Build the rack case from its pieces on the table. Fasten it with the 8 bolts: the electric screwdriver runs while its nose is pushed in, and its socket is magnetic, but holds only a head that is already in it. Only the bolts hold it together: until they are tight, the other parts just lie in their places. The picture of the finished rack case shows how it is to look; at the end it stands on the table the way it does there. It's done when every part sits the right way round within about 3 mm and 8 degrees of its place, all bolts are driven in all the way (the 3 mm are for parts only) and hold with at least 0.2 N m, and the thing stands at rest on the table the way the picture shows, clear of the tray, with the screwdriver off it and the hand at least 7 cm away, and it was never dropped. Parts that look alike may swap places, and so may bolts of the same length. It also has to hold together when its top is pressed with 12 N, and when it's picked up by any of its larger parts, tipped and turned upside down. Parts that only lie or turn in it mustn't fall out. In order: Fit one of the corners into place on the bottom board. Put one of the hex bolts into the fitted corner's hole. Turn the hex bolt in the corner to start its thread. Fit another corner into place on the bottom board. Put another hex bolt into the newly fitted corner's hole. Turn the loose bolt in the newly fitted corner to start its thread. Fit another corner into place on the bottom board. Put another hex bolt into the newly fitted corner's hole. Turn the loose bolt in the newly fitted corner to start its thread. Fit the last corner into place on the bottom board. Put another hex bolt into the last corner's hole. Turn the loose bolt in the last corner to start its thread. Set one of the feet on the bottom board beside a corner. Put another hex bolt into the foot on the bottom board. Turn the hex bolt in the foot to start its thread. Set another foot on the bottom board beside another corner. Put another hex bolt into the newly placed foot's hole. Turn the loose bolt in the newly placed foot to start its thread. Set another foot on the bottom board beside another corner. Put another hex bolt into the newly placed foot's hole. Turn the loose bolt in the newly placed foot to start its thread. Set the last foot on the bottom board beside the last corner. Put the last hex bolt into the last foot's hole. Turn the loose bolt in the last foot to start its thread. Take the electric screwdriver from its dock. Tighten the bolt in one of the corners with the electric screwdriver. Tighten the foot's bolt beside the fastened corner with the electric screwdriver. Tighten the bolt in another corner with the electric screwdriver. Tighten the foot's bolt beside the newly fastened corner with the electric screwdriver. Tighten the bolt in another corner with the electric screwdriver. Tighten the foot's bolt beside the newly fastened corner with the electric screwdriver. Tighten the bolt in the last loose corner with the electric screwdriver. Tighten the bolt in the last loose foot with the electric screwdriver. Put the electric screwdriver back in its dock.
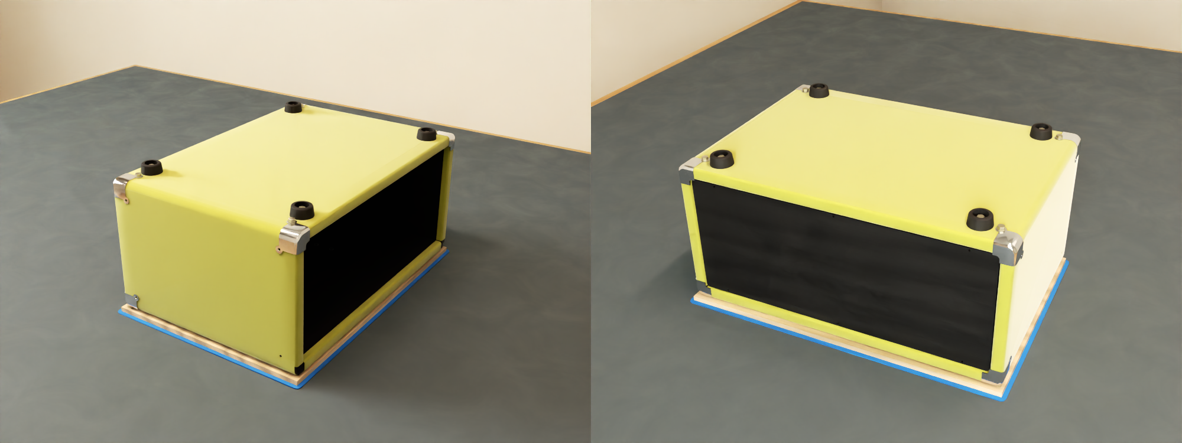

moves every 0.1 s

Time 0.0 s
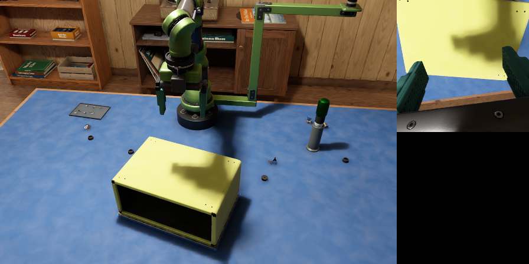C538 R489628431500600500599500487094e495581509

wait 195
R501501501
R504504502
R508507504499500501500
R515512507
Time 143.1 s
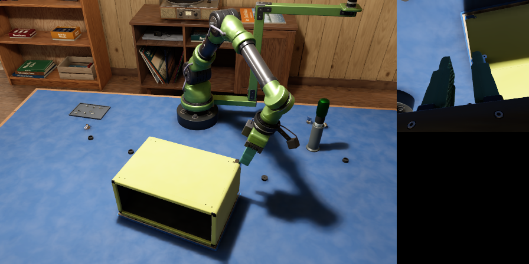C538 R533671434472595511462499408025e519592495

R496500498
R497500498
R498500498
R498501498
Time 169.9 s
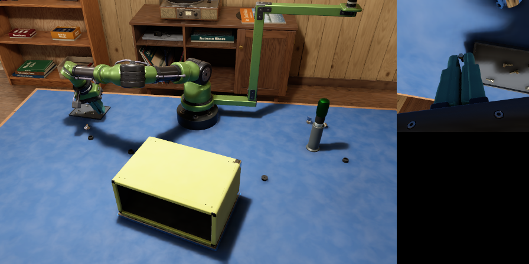C538 R401697536527593524404528499006e449627483

R533500454496489486500
R534497455496488486500
R534494456496487487500
R534491457496486489500
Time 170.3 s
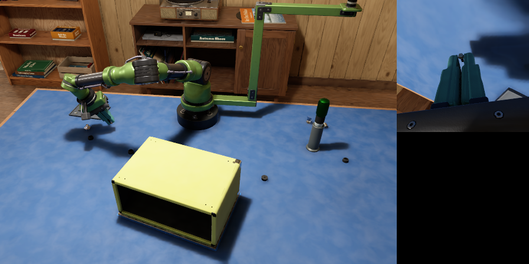C538 R415696516539588525413545479006e460621477

R533489458497485490500e532486491
R532486458497484491500
R531483458497483492500
R530482459497482494500
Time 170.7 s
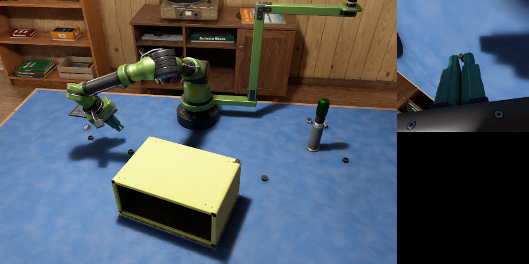C538 R428689498542585532427553457006e475614474

R530481461497481495500
R531478463497481496500
R531475464497481498500
R530473465496481499500e534482511
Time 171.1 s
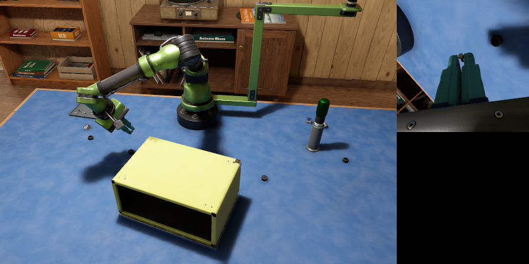C538 R441679481535585539445553435006e490605477

R530473465496480500500
R530473466496480501500
R531474466495480502500
R533479468494479503500
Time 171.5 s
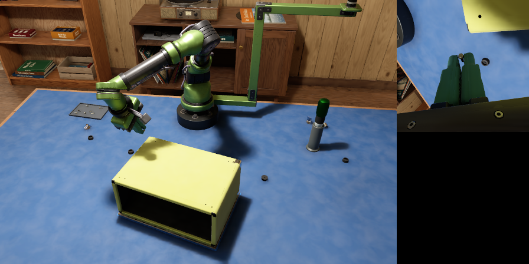C538 R454667466519589542467546418006e504598483

R536485469493478504500
R537490468491477505500
R539494466490476506500
R541498467488476508500e533496521
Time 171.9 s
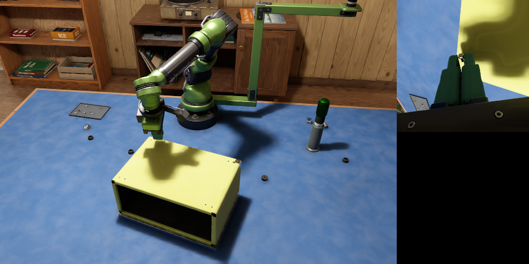C538 R468664453500594535491534407006e517593492

R542500469487477508500
R542500473487479508500
R541500477487480507500e515490530
R539500481488482506500e503485530
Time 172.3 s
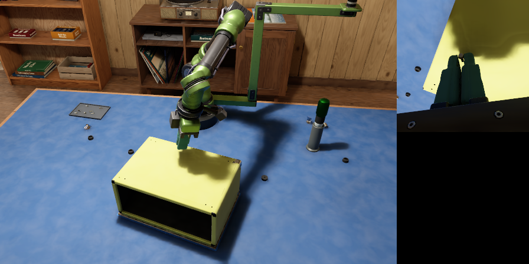C538 R488664440479597510524515404006e528591503

R535500485489485506500e495485527
R532502489489487505500e487485523
R531504491490488504500e483486518
R526507493492490503500e488491511
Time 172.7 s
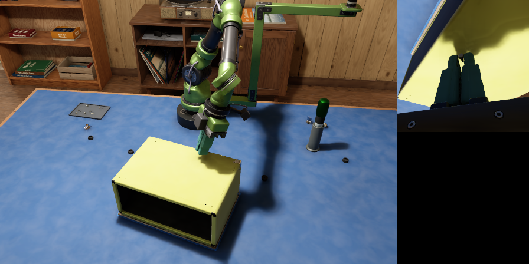C538 R502665434471595490542503409006e524584513

R518510495494493502500e494496505
R510510498496496501500
R504508500e497499499
R501505500
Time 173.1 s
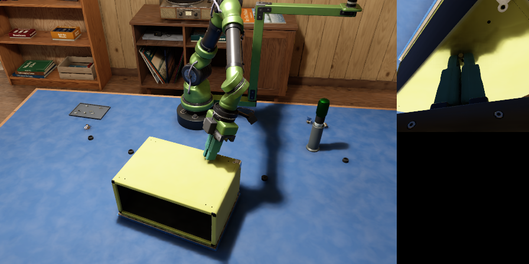C538 R506669433470594484546499411006e522583514

R499502500500500500506
hold
hold
hold
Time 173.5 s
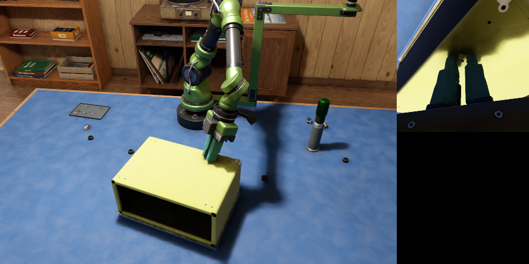C538 R506669433471594484546499411012e522583514

hold
hold
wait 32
R500499500500500501500
R500498501497500506500e500499503
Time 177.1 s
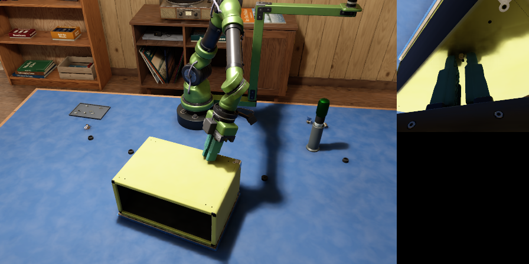C538 R506668433469593483546500411012e522583514

R500497501494500512500
R501497501492500516500
R501497501491500518500
R501498501490500519500
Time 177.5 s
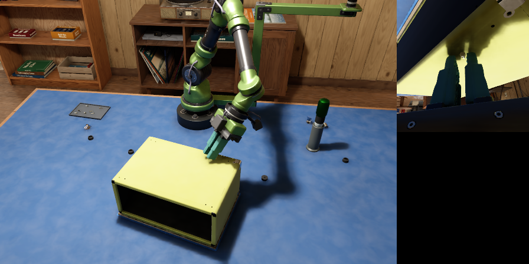C538 R506667434447580473546500411012e523583516

R501498500489501520500
R501498500489501521500
R501498500489500522500
R502498500488500522500
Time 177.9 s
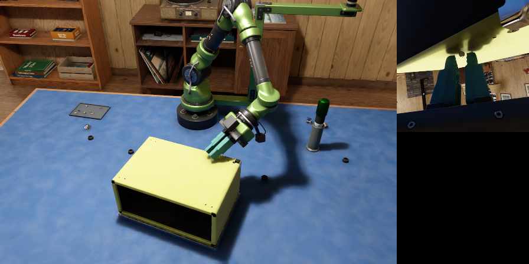C538 R507666434425554462546501411012e528586514

R502499500488500521500
R502499501489500520500
R502499501490500519500e518518485
R501501501492500517500e516519485
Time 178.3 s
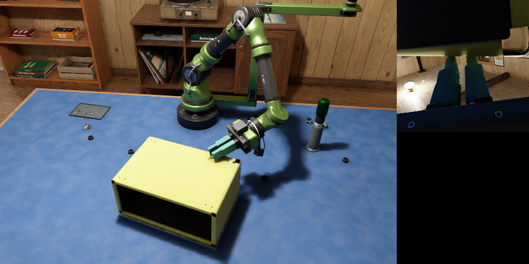C538 R508666434414524455546500411012e537593508

R500503500493501514500e515518487
R500502500495500508500
hold
hold
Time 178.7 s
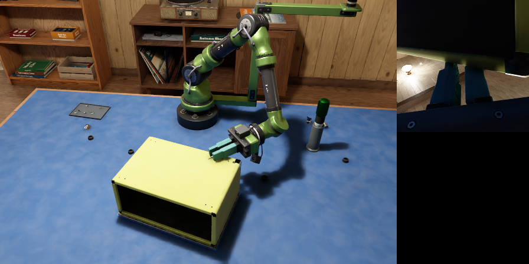C538 R508666434412512454546500411012e541598505

hold
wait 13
R500500500500500500488
hold
hold
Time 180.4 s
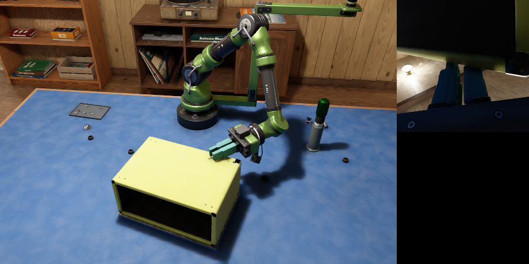C538 R508666434412512454546500411006e541598505

hold
hold
R500498500501501500500
R499494500504501501500e491494498
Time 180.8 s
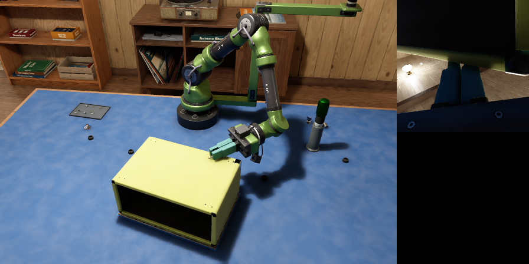C538 R508666434411513455545501411006e541598505

R497489501509501502500e484489497
R495486503516502503500e479486498
R493486504526502504500e475485497
R492489505534502504500
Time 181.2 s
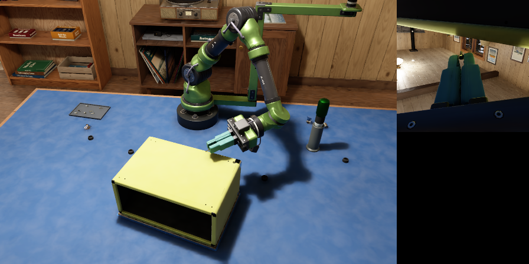C538 R506660436410521463542530415006e532593504

R492494506539501503500
R494498507542498502500
R495502507544495500500
R497504507544493498500
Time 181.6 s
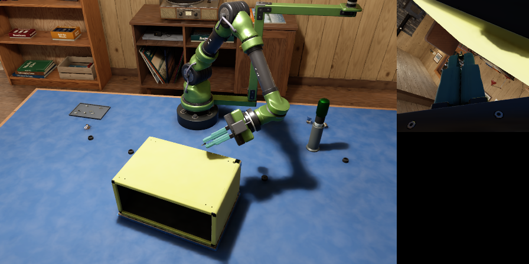C538 R503660439411540479545575451006e526589505

R498504507544491496500
R500503506543488494500
R503503505541485492500
R504502505540483490500
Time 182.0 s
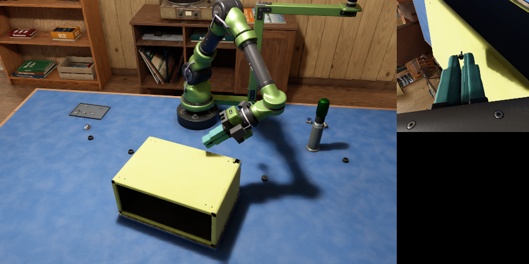C538 R504662441419558494557581513006e521587504

R505501504539481488500
R506501502538478487500
R508501501536475485500
R509501500533473483500
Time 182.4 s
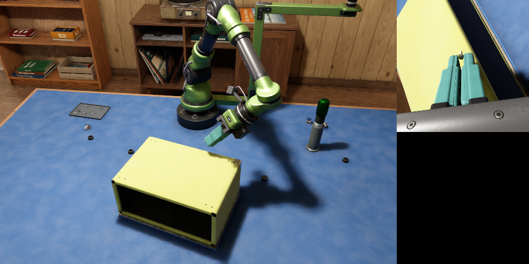C538 R507662442434575506557545569006e516586503

R511501499531470482500
R512501498529467481500
R513500497526465479500
R514500496523463478500
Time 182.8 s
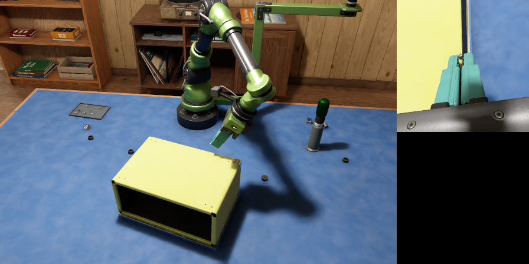C538 R512662441455588512519497598006e511585503

R515501495519462478500
R516501493515460478500
R516500492512459478500
R515500490509458478500
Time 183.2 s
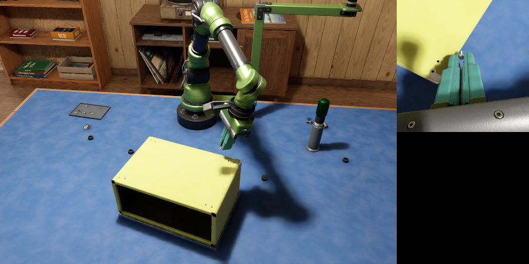C538 R519662438479597512456480588006e505585502

R514501489505458479500
R513502490501462481500
R510505492499470486500
R506507495499479490500
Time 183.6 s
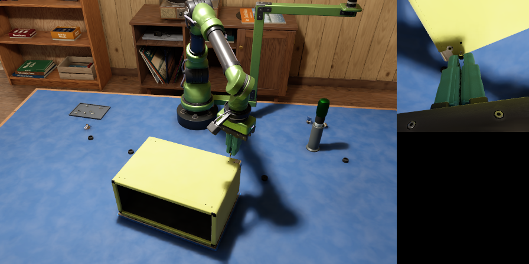C538 R524664434498600508416494554006e500585501

R503506497499488495500
R501504499499495498500
R501502500
hold
R500500500
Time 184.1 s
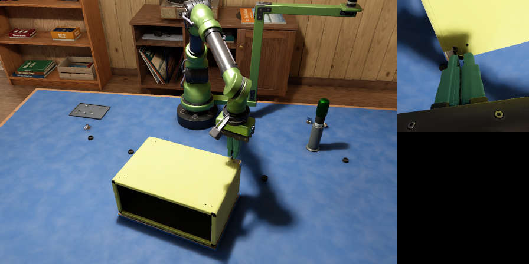C538 R525666434501600507412498547006e499585500

hold
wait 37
R502501499
R503501498
R503501498
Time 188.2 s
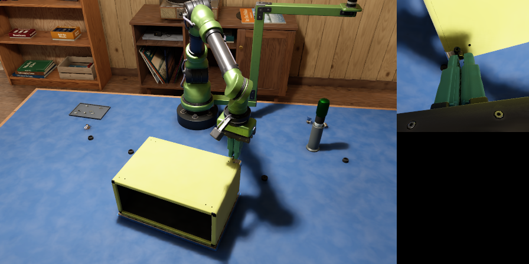C538 R525666433501600507412498547006e499585499

R503501498
R502500498
R502500499
hold
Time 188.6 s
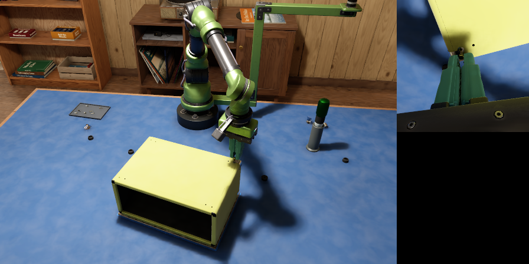C538 R526666433501600507412498547006e500586499

R500501500
R500502500
R500503500
R500503500
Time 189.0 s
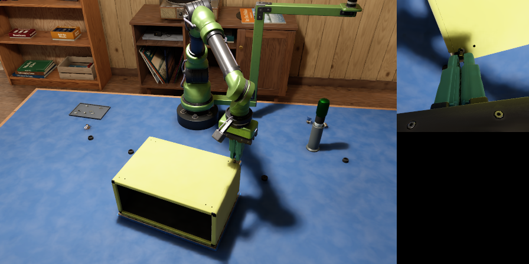C538 R526667433501600507412498547006e500586498

R500502500
R500502500
R500502500
hold
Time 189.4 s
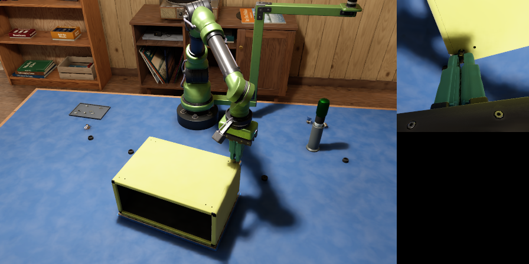C538 R526668433501600507412498547006e500586498

R500501500
hold
hold
hold
hold
